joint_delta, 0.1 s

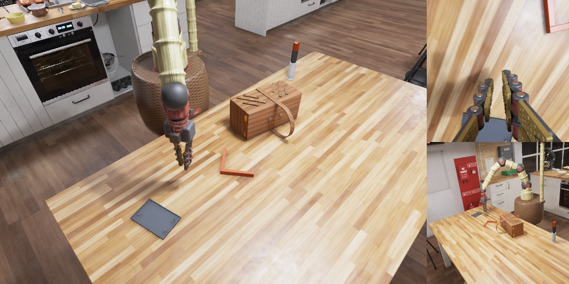R joints 33 20 34 91 0 35 28, 502 -305 872, 0 0 -100, 88 47 0, 14. Torso joints 225. Base. Camera 1090 -684 1587, -55 49 -67, 68 73 -2

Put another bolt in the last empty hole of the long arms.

R543551488446491511494499
